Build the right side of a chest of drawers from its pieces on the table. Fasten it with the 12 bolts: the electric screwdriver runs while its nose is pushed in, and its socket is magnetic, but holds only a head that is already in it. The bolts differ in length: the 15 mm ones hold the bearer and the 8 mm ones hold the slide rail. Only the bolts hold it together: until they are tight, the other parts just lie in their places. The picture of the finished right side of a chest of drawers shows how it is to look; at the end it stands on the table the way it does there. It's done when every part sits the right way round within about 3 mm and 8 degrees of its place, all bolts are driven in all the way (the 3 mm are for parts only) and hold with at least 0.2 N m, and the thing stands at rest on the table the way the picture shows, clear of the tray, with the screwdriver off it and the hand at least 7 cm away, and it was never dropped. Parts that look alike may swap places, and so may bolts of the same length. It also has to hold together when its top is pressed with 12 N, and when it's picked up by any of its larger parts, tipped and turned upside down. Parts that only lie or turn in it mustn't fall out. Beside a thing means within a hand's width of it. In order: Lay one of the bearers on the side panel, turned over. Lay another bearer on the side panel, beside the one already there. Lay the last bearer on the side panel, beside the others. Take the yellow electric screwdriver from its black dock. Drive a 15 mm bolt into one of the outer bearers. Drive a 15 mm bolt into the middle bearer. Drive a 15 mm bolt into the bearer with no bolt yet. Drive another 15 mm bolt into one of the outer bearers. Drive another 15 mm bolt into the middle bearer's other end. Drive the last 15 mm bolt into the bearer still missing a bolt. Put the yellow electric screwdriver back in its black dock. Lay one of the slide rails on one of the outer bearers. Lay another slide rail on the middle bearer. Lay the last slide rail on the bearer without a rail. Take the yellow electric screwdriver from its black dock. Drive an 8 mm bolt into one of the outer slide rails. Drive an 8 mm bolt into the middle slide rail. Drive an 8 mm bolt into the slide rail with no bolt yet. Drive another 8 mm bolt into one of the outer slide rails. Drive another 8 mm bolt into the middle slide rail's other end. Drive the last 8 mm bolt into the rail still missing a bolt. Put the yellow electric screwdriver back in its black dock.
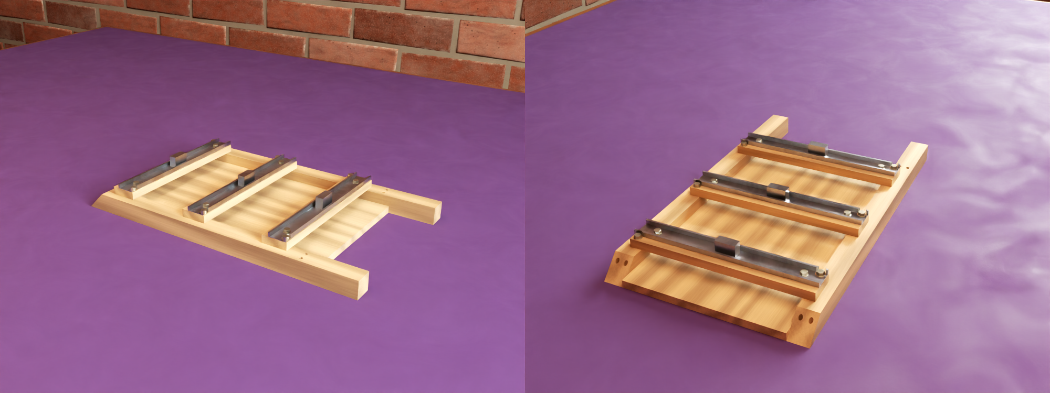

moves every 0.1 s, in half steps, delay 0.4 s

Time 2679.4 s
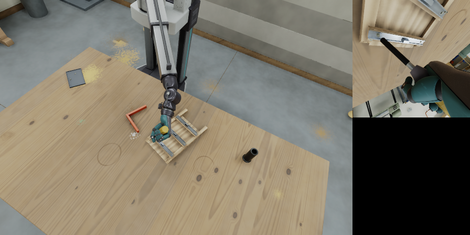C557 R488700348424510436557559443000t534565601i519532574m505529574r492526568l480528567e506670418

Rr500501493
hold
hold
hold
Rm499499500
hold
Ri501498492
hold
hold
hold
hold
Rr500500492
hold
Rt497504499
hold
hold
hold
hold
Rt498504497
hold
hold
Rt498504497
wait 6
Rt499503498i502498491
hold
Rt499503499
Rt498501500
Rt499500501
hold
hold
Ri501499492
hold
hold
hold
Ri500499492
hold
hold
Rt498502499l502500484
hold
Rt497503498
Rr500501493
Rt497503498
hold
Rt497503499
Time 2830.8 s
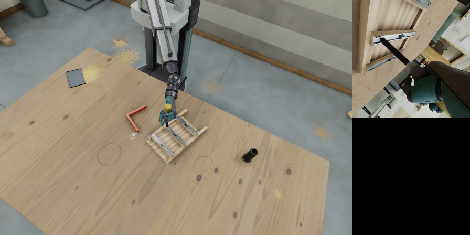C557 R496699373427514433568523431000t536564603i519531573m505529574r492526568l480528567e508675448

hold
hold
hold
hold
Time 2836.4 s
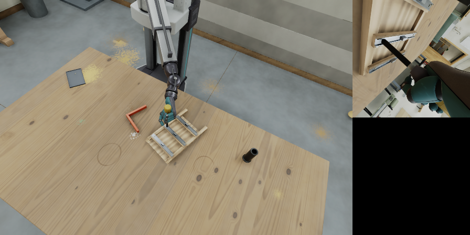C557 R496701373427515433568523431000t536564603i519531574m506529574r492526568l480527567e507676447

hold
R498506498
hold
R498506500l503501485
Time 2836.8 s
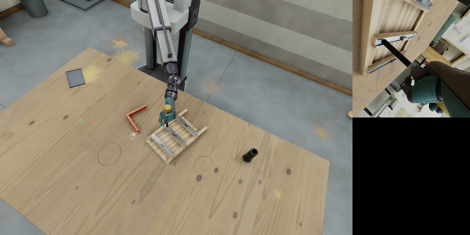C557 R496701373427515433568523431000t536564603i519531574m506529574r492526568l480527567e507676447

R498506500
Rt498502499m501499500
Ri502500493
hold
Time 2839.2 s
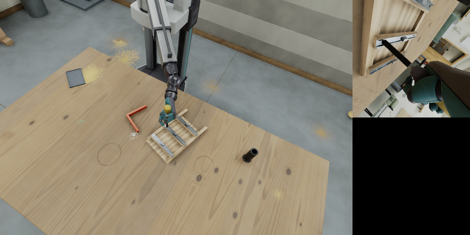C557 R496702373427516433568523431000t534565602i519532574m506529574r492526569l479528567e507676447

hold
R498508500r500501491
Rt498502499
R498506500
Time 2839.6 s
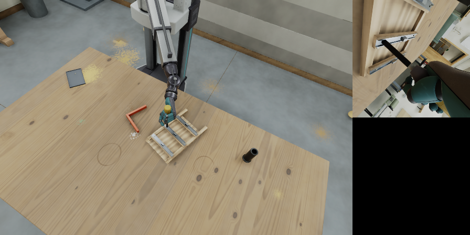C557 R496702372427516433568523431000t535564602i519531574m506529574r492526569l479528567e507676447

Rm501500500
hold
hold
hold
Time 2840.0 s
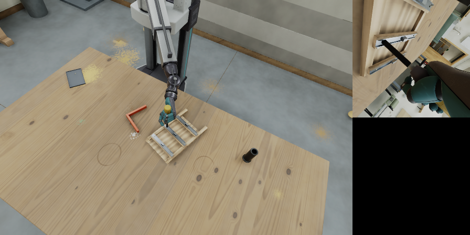C557 R496702373427516433568523431000t536564603i519531574m505529574r491526568l479528567e507676447

hold
Rt498503498i501499492r501500491
Rt497503498
hold
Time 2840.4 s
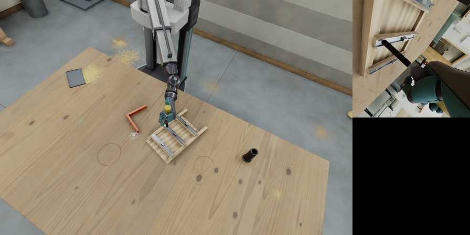C557 R496702373427516433568523431000t536564603i519531574m506529574r491526568l479528567e507676447

R498502500t497503499
R498494500
R504492492505500510500t497504499
R515496483515500519500
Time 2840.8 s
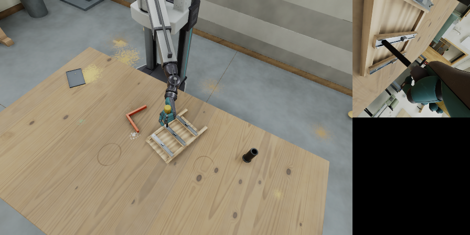C557 R496702373427516433568523431000t535564602i519531574m506529574r492526568l479528567e507676447

R523502477522498525500t499502499
R525508474524498527500t499501499
R525510474524498527500
R524510472524498527500t499501499
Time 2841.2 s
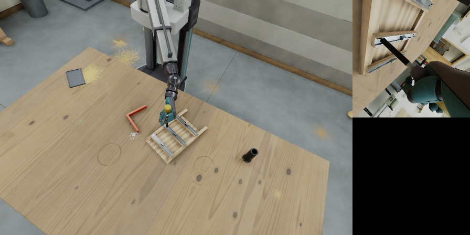C557 R497700372427515434567528432000t535565602i519531574m506529574r492526568l480528567e510674445

R519506479519500521500
R509498487t498502499r500501491
R504490494500500502500
R502482496t498503499
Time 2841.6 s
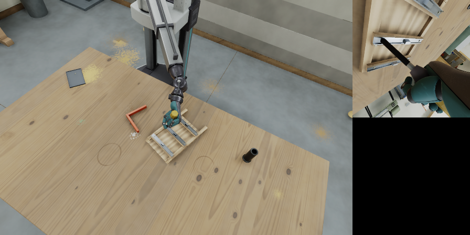C557 R502701367425512435561552440000t536564602i519531574m506529574r492526568l480528567e518671436

R500486496t498502499
R498492498
Rt499501499
hold
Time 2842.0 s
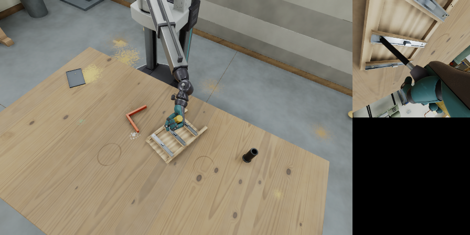C557 R505701364424510435557560443000t536564602i519531573m506529574r492526568l480528567e521670433

hold
hold
Rr499501492
hold
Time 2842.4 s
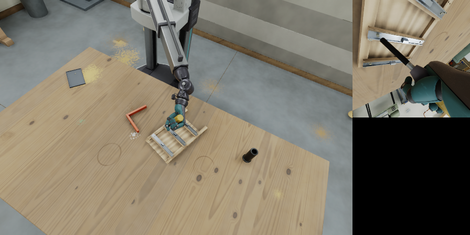C557 R505699364424510435557560443000t536564602i519531573m506529574r491526568l480528567e521669433

hold
hold
Ri500499492m499500500
hold
hold
hold
hold
Rm501500499r500501491
hold
hold
hold
hold
Ri501499492
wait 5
Rr501502492
Ri501499493
Rm500501500
hold
Rr500501491
hold
Rt498502500
Rm500499500
Rr499501491
hold
hold
Rm500500499
hold
hold
Rl502500485
hold
hold
hold
hold
Rr500500491
hold
hold
hold
hold
Rm499500499l503501485
hold
Rr501501491
hold
hold
Rm501500499r500501491
hold
hold
Ri500500493
hold
hold
hold
Ri501499493r499501491l502501485
Rm500499500
hold
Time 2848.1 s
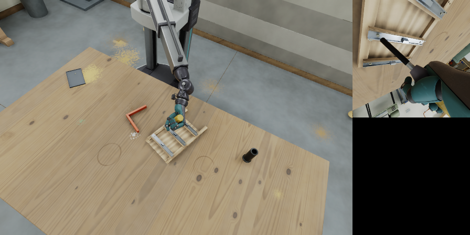C557 R505699364424510435557559443000t536564603i519532573m506529574r491526568l480528567e521669433

hold
hold
hold
Rm500501500
hold
hold
hold
hold
Rr500501492
Ri501498493
Rm500500499
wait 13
Rr501501491
hold
hold
hold
hold
Rr500501491
hold
hold
hold
Rr499501491
hold
hold
Ri502499492
hold
hold
Ri501499492
hold
Rm499499500
hold
hold
Rr500501491
Rm501500500
hold
hold
Rm500501499
Ri500499492
Rl503501486
hold
hold
Rl502501486
hold
hold
Ri501499492
hold
hold
hold
hold
hold
Rm501500500
hold
hold
hold
Rr501501492
Rm499500500
hold
hold
Rr500501491
hold
hold
hold
hold
Rr499501491
hold
hold
hold
hold
Rm501500500
Ri502499493
hold
hold
hold
Ri501499492
Rm499500499
hold
Rr500501491
hold
hold
hold
Ri500499492
hold
hold
hold
hold
Rm501500500
hold
hold
hold
hold
hold
Ri501499492
hold
Rm499500500
hold
hold
hold
hold
Rr501502491
hold
hold
Rr500501491
Rm501501499
hold
hold
hold
hold
Ri502499493r499501491l502501485
hold
Rm500499500
hold
hold
Ri501499492
Rr500501491
Rm499500499
hold
hold
Ri500499492
hold
hold
hold
hold
Rm501500500
hold
Rr500500491
hold
hold
R496490502
R490472509500504500500
R481456517498510500500i501498493
R464454528498518500500l503501485
R446464539496524500500
R431478552494530502500
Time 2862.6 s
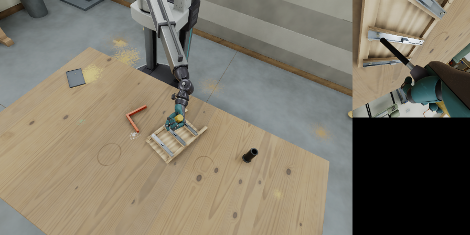C557 R505698364424510436556560443000t536564603i519532573m506529574r492526568l480528567e520667434

R422486563494534502500m499500500
R416488569494536502500r500501491
R416490569492538502500l502501485
R418492565492538502500i501499492
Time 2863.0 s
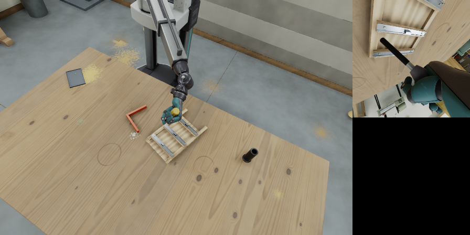C557 R496690371416508446548558434000t536564603i519531574m506529574r492526568l480528567e517662439

R418494561492538502500
R414496561494538502500
R414496563494538502500m501501499
R414494565492538502500
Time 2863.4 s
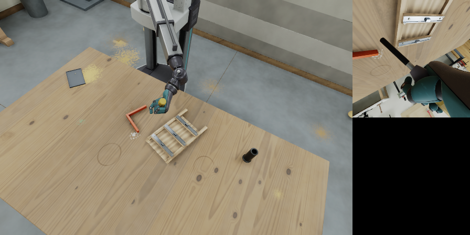C557 R479688386405504469528555421000t536564603i519531574m505529574r492526568l480528567e511663446

R416494567492538502500
R418494567494538502500
R420492567494538502500
R418490569492538502500
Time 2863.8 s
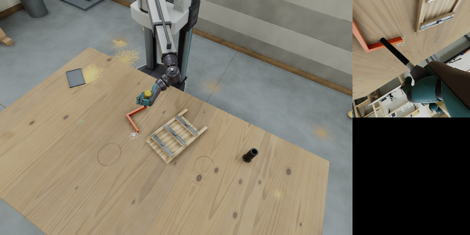C557 R461687400400501494505551414000t536564603i519531573m505529574r492526568l480528567e502664449

R416492571492538502500m500499500
R412494569492536502500
R410496570492536502500
R408500570494538500500
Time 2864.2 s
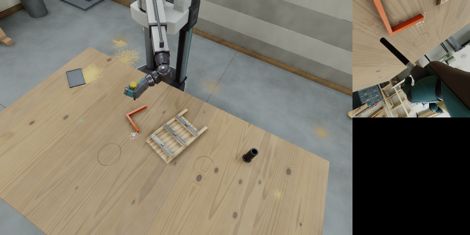C557 R444685415402499521481546413000t536564603i519531573m506529574r492526568l480528567e492664452

R408504570494538500500
R408508568492536502500
R408510566492536502500
R412510565492536502500
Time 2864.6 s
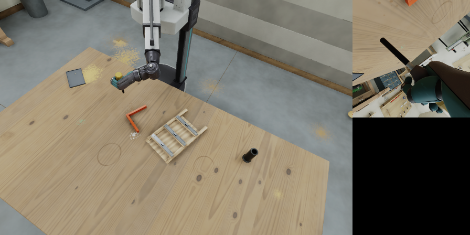C557 R426684431411499545458541419000t536564603i519531573m506529574r492526568l480528567e478664454

R416510569492536502500
R416512571492536502500m499500499
R412514571492536500500
R410516574492536500500
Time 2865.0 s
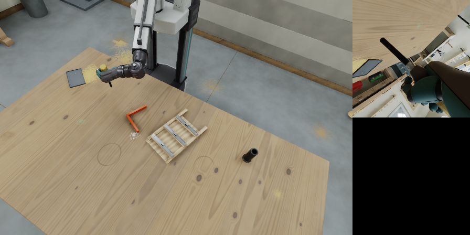C557 R408686446426500567437536431000t536564603i519531573m506529574r492526568l480528567e461666455

R410518574492536502500i502500493
R410518572492536502500
R412516567492536502500
R410512568492536502500m501500499
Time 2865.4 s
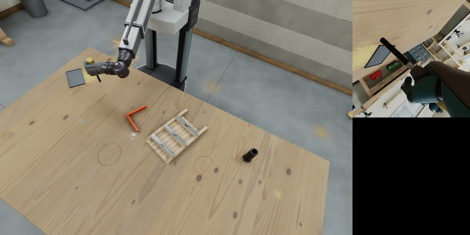C557 R391688462446503584421531448000t536564603i519531573m505529574r492526568l480528567e442668458

R408512568492534502500
R412516567492532502500t498502499i501499493
R422522563492530502500
R435528552492524502500t497503498
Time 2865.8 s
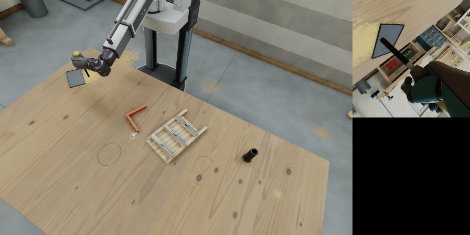C557 R374692478470506595409527469000t536564603i520532574m505529574r492526568l480528567e420671461

R450532537494518502500
R469538520496512500500m500501500
R484534507498506500500
R494518502t499501500i500499492
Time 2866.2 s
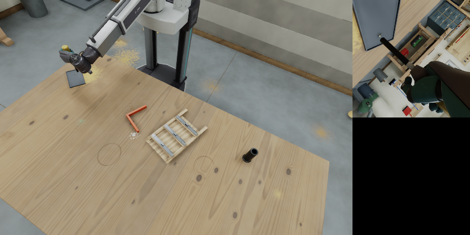C557 R357696491492511599404524490000t536564603i519532574m506529574r492526568l480528567e398674465

R498504500
hold
R498500500496500500500m500499500
hold
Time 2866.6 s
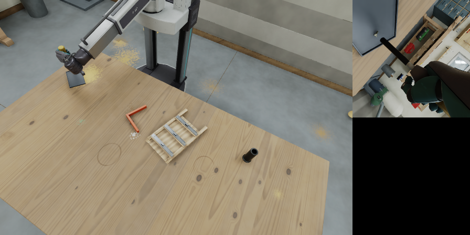C557 R352703495500512599403524497000t535564602i519532574m506529574r492526568l480528567e392679466

Ri501499493
hold
hold
hold
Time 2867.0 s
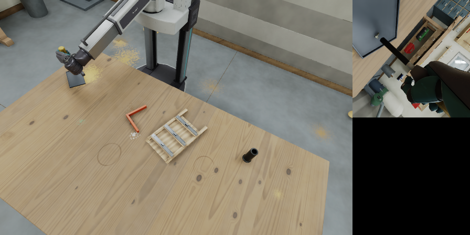C557 R352703495500513599403523497000t536564602i519532573m506529574r492526568l480528567e392679466

hold
hold
hold
Rm499500499
hold
hold
Ri501498493m500500499
hold
hold
hold
Ri501499493m501500500
Rt498502499
Rt498503499
hold
Rt498502499
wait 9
Rm499500500
hold
Ri501500493
hold
hold
hold
Rm501500499
hold
hold
hold
Rt498503499
Rt498502499i501499493
Rr499502492
Rt499501499
hold
hold
Rt498502499
Rr500501491
hold
Rt497503499
Rm499500500
hold
Rt498502499
Rt499501500
hold
Rm501500500
hold
Ri500498493
Rr500500491
hold
hold
Ri501499493
hold
R502498498
R504500498
R506500498
R508500500r501501491
R508500500
R504502498
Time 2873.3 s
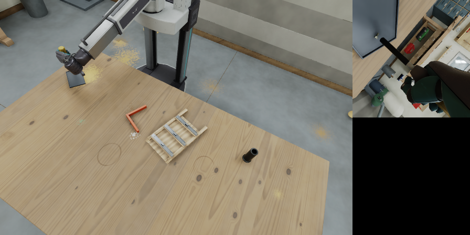C557 R352703495500513599403523497000t536564603i519531574m506529574r492526568l480528567e393679466

hold
hold
Rm499500499
Rr500501492
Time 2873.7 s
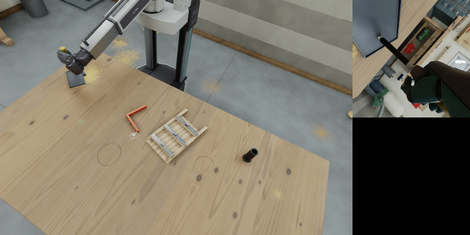C557 R354704495500513599403523497000t536564603i519531574m506529574r492526568l480528567e394679466

hold
hold
hold
Rm501500500r499501491
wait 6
Ri502500493
hold
R500500500
Rr500501492
R502502500t498502499i501499493
R500502500
R498504502t498503498
R498504502t497503498
R498504500
R500498500t498502499
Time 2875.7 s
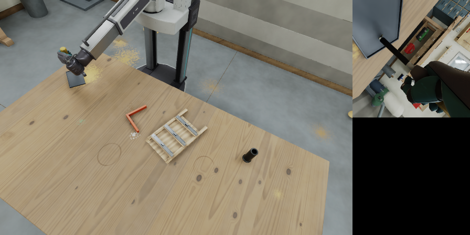C557 R354704495500513599403523497000t536564603i519532574m506529574r492526568l480528567e394680466

R500498500
Rt499501500i500499493m499500499
R498500498
hold
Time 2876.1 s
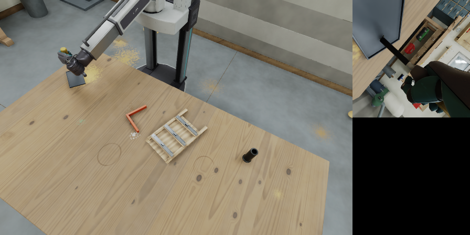C557 R354705495500514599403523496000t535564602i519532574m506529574r492526568l480528567e394680466

hold
hold
Ri501499493m501500500
hold
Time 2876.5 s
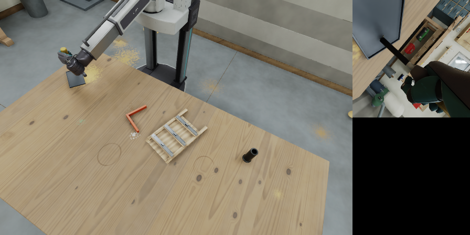C557 R354705495500513599403523497000t536564602i519532573m505529574r492526568l480528567e394680466

Rr501501491
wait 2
R500500498500498500500
R498500494500490500500
R497500490498484500500r500501491
R497500488498480500500
R497500486500478500500
R497500486500478500500i501498493
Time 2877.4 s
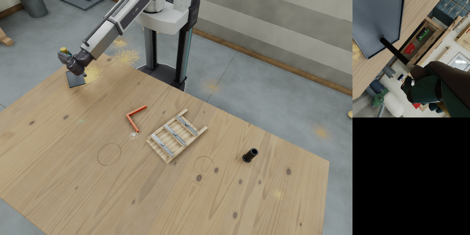C557 R354705495498513599403523495000t536564603i519532573m506529574r492526568l480528567e395680466

R497500486500480500500r499501491
R497500486500480500500
R495500486498478500500
R495500486498478500500t498502499
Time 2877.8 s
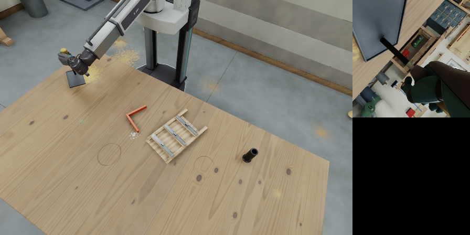C557 R353705492484513598405523481000t536564603i519532573m506529574r492526568l480528567e400680469

R497500486500478500500
R497500486500478500500
R497500486500478498500i501499493m499500500
R497500484500480498500
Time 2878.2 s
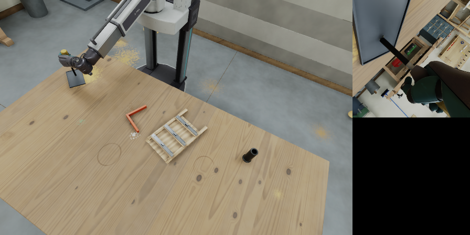C557 R352705489469514594408523467000t536564603i519531574m506529574r491526568l480528567e405680471

R499500484498480500500
R499500484498478500500
R497500484500478500500r500501491
R497500484500478500500m501500500
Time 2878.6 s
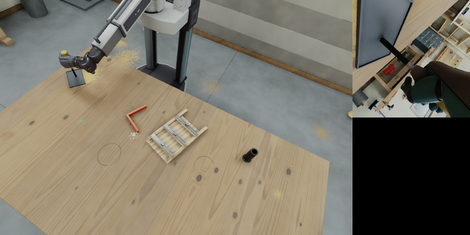C557 R351705486455513588415523453000t536564603i519531574m505529574r491526568l480528567e409679475

R497500484500480500500
R499500482500480500500
R499500482498478498500m500500499
R499500482498478498500
